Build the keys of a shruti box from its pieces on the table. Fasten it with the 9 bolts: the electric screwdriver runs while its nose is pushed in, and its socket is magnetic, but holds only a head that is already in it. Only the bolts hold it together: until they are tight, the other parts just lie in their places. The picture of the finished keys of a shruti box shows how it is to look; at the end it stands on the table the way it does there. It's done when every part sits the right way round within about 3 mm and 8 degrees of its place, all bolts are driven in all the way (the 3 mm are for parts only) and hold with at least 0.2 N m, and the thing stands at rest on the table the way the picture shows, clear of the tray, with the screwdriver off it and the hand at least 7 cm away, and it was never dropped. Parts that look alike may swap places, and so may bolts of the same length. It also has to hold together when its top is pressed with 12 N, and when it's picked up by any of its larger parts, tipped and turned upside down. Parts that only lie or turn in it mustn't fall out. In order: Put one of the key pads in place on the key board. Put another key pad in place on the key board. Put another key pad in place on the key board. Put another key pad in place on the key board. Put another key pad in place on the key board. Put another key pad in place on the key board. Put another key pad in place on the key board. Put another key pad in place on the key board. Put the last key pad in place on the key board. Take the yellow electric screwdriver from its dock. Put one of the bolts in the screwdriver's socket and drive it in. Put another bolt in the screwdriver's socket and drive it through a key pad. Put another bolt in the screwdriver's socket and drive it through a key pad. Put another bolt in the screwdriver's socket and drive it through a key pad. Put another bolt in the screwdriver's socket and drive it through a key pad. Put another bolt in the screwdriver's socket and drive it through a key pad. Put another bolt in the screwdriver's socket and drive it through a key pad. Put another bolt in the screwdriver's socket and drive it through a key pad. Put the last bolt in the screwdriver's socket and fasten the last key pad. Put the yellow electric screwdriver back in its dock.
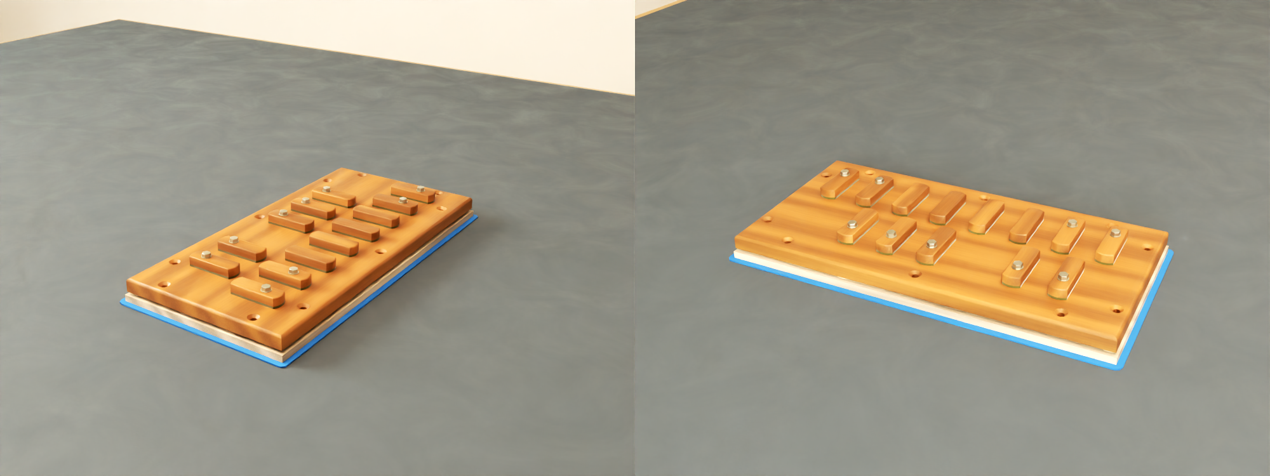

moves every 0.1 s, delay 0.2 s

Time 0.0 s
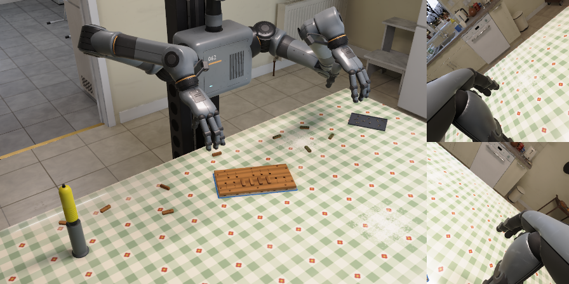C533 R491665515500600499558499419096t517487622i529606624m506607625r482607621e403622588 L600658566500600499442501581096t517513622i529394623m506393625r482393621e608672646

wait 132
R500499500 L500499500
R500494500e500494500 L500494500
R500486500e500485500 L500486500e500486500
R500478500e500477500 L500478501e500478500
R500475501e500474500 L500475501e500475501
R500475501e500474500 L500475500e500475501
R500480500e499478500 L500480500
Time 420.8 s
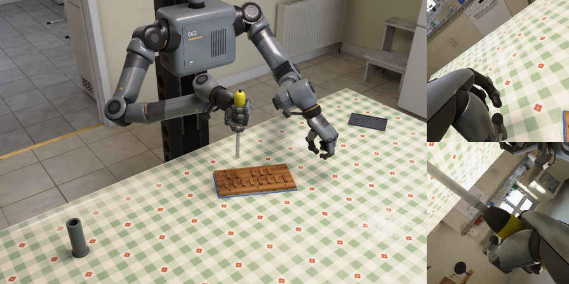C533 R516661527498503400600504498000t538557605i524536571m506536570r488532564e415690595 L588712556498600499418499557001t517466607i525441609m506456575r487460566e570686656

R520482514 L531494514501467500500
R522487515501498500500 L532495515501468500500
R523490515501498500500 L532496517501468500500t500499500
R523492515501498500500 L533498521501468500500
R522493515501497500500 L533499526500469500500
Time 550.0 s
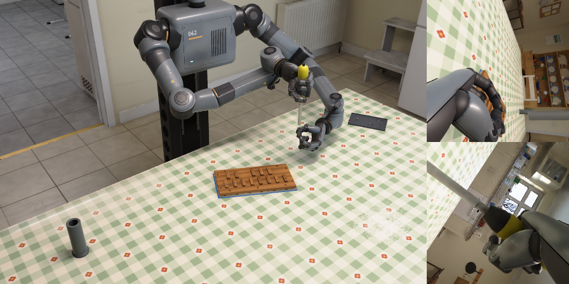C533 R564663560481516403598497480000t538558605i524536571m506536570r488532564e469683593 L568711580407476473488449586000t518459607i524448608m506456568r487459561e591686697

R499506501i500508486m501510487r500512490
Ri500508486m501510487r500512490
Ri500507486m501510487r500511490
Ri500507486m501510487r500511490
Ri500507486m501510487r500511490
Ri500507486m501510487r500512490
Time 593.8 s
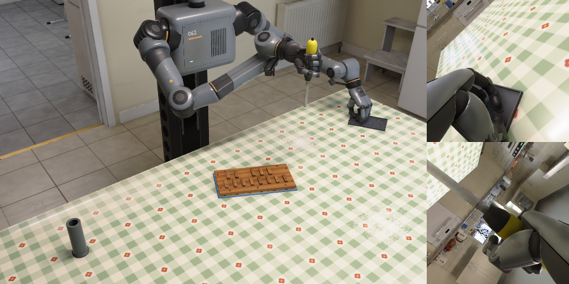C533 R576640565518501402598502518000t538558605i524536571m506536570r488532564e470680590 L647737653500600499451501587000t517466608i525442609m506456575r487460567e577685741

Ri500507486m501510487r500511490 L499500500
Ri500507486m501510487r500511490
Ri500507486m501510487r500511490
Ri500507486m501510487r500512490
Ri500507486m501510488r500512490
Ri500507486m501510488r500512490 Lt500499500
Ri500507486m501510487r500512490
Ri500507486m501510487r500511490
Ri500507486m501510487r500511490
Ri500507486m501510487r500512490
Ri500507486m501510487r500512490 Lt499500500
Ri500507486m501510488r500512490
Ri500507486m501510488r500512490 Lt499501500
Ri500507486m501510487r500512490 L499500500t500501500
Ri500507486m501510487r500512490 L499502500
Ri500507486m501510487r500512490 L499503500t501499499i500501499
Ri500507486m501510487r500512490 Lt501496498i500504498m500500498r500500498
Ri500507486m501510487r500512490 Lt501493498i499506497m500500497r500500497
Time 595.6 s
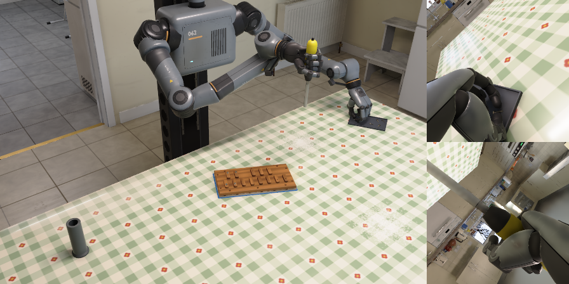C533 R576640565518501402598502518000t538558605i524536571m506536570r488532564e470680590 L647737653501600498451502587000t517465607i525442609m506456575r487460567e577685741

Ri500507486m501510487r500512490 Lt501493498i499506498
Ri500507486m501510487r500512490 Li500504498m500500497r500500497
Ri500507486m501510487r500512490 Lt501495499i500504499m500500497r500500497
Ri500507486m501510488r500512490 Lt501497499m500500497
Ri500507486m501510488r500512490 Lt501500501i500501500m500500497r500500497
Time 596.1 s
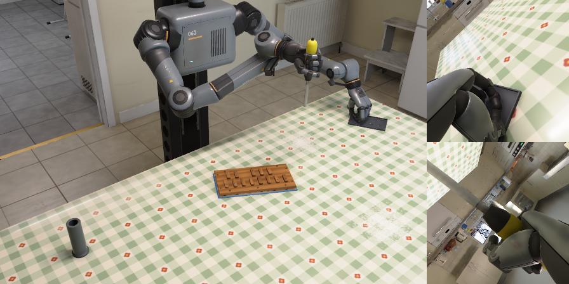C533 R576640565518501402598502518000t538558605i524536571m506536570r488532564e470680590 L647738653500600499451501587000t517460605i525447607m506456571r487460563e577686741

Ri500507486m501510487r500512490 Lm500500497r500499498
Ri500507486m501510487r500512490 Lm500500498
Ri500507486m501510487r500512490 Lt501499500i500502499m500501500r500499500
Ri500507486m501510487r500512490 L500499500t500499500m500500501r500500501
Ri500507486m501510487r500512490 L500497500
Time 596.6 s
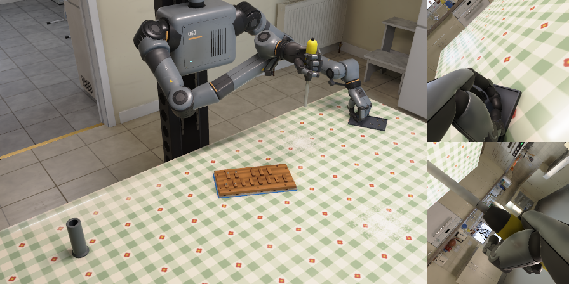C533 R576640565518501402598502518000t538558605i524536571m506536570r488532564e470680590 L647737653500600498451502587000t517460606i524447607m506456567r487459560e577686741

Ri500507486m501510487r500512490 L500495500
Ri500507486m501510487r500512490 L499492500
Ri500507486m501510488r500512490 L499490500
Ri500507486m501510488r500512490 L499490501
Ri500507486m501510487r500512490 L500490501
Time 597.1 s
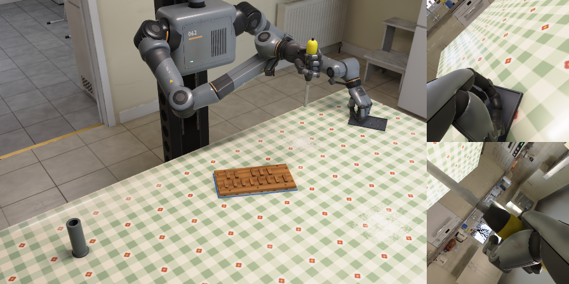C533 R576640565518501402598502518000t538558605i524536571m506536570r488532564e470680590 L647735653501600498451502587000t517460606i524447608m506456568r487459561e577685741

Ri500507486m501510487r500512490 L500491501
Ri500507486m501510487r500512490 L500494501
Ri500507486m501510487r500512490
Ri500507486m501510487r500512490
Ri500507486m501510487r500512490
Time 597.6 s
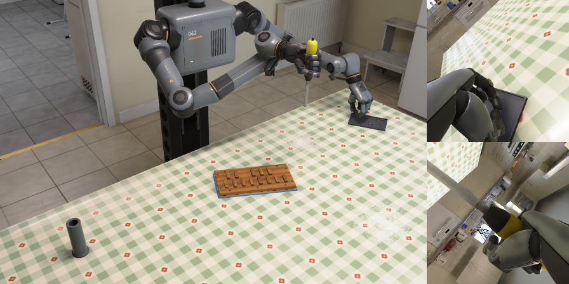C533 R576640565518501402598502518000t538558605i524536571m506536570r488532564e470680590 L647731653500600498451502587000t517460606i524447608m506456568r487459561e578684742

Ri500507486m501510487r500512490
Ri500507486m501510487r500512490
Ri500507486m501510487r500512490 Li500503498
Ri500507486m501510488r500512490
Ri500507486m501510488r500512490
Ri500507486m501510487r500512490
Ri500507486m501510487r500512490
Ri500507486m501510487r500512490
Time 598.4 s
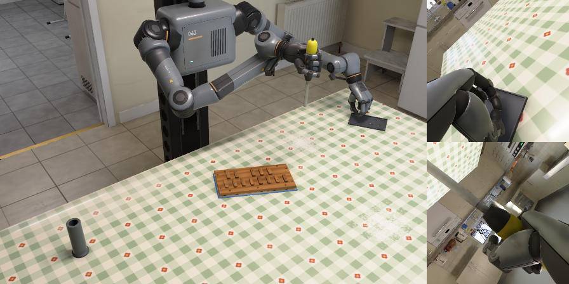C533 R576640565518501402598502518000t538558605i524536571m506536570r488532564e470680590 L647731653500600498451501587000t517460606i524447608m506456568r487459561e578684742

Ri500507486m501510487r500512490
Ri500507486m501510487r500512490
Ri500507486m501510487r500512490
Ri500507486m501510487r500512490
Ri500507486m501510487r500512490
Ri500507486m501510488r500512490
Ri500507486m501510488r500512490
Ri500507486m501510487r500512490
Ri500507486m501510487r500512490
Ri500507486m501510487r500512490 Lt501499501
Ri500507486m501510487r500512490
Ri500507486m501510487r500512490
Ri500507486m501510487r500512490
Ri500507486m501510487r500512490
Ri500507486m501510487r500512490
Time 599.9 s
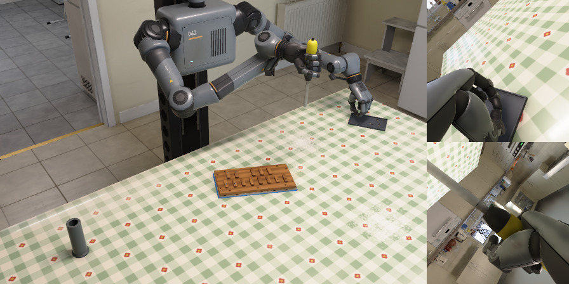C533 R576640565518501402598502518000t538558605i524536571m506536570r488532564e470680590 L647731653500600498451501587000t517460607i524447608m506456568r487459561e578684742

Ri500507486m501510487r500512490
Ri500507486m501510487r500512490
Ri500507486m501510488r500512490
Ri500507486m501510488r500512490
Ri500507486m501510487r500512490
Ri500507486m501510487r500512490
Ri500507486m501510487r500512490
Ri500507486m501510487r500512490
Ri500507486m501510487r500512490
Ri500507486m501510487r500512490
Ri500507486m501510487r500512490
Ri500507486m501510487r500512490
Ri500507486m501510487r500512490 L500498500500502500500
Ri500507486m501510488r500512490 L503493501500508500500
Ri500507486m501510488r500512490 L506490501500516500500
Ri500507486m501510487r500512490 L507492501500524500500
Ri500507486m501510487r500512490 L507496500500529500500
Ri500507486m501510487r500512490 L507498500500532500500
Ri500507486m501510487r500512490 L507499500500532501500
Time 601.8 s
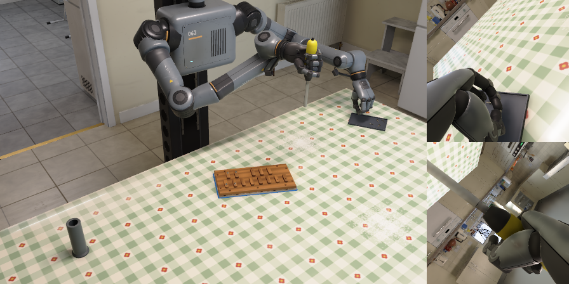C533 R576640565518501402598502518000t538558605i524536571m506536570r488532564e470680590 L649728653500600499477501597000t517460607i524447608m506456568r487459561e584678740

Ri500507486m501510487r500512490 L508499501500532501500
Ri500507486m501510487r500512490 L508500501500532500500
Ri500507486m501510487r500512490 L507500501500532500500
Ri500507486m501510487r500512490 L507503500500530500500t500499500i500504497
Ri500507486m501510487r500512490 L507511500500524500500
